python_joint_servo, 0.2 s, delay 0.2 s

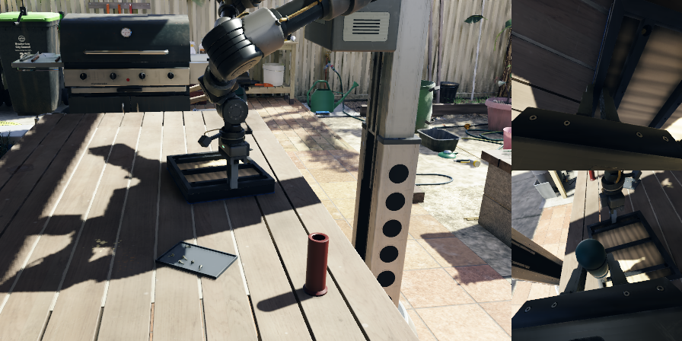R joints 79 45 -123 121 -15 5 -130, 350 -104 203, -15 76 -63, 98 20 0, 36. L joints 66 23 -112 103 -63 -28 2, 383 166 44, 0 0 -100, 25 -97 0, 13. Torso joints 859. Base. Camera 453 1439 543, -10 -93 -34, -99 10 2
right.servo_j([1.382, 0.791, -2.144, 2.106, -0.270, 0.082, -2.270])
right.gripper.move(0.036)
left.servo_j([1.157, 0.399, -1.958, 1.790, -1.102, -0.484, 0.035])
left.gripper.move(0.013)
torso.move(0.859)
base.move(0.000, 0.000, 0.000)

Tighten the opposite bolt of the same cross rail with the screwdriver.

right.servo_j([1.365, 0.789, -2.146, 2.091, -0.262, 0.084, -2.288])
right.gripper.move(0.000)
left.servo_j([1.159, 0.399, -1.958, 1.794, -1.104, -0.485, 0.039])
left.gripper.move(0.000)
